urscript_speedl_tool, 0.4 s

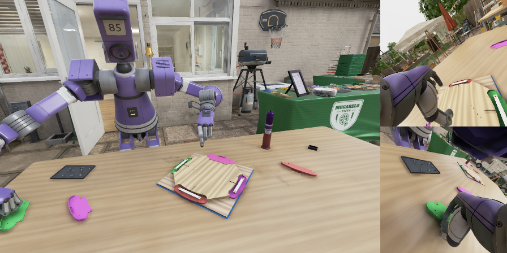R -622 465 430, -2 100 -1, 90 2 44, 0, tips 17 38 106, 19 52 106, 7 44 65, -10 42 57. L 42 322 642, -3 97 -25, 12 25 96, 41, tips 15 -8 118, 15 -86 119, 6 -43 74, -10 -40 66. Base. Camera 464, -1 36 93, 100 3 0

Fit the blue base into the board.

speedl(in_tool([0.000, 0.000, -0.009, 0.00, 0.00, 0.00]), a=5) # right
rq_move(255) # right
set_thumb([0.000, 0.003, -0.001]) # right
set_index([0.000, 0.000, 0.000]) # right
set_middle([0.000, 0.003, -0.002]) # right
set_ring([0.000, 0.003, -0.001]) # right
speedl(in_tool([0.000, 0.000, 0.000, 0.00, 0.00, 0.00]), a=5) # left
rq_move(145) # left
set_thumb([0.000, 0.000, 0.000]) # left
set_index([0.000, 0.000, 0.000]) # left
set_middle([0.000, 0.000, 0.000]) # left
set_ring([0.000, 0.000, 0.000]) # left
set_base([0.000, 0.000, 0.000])
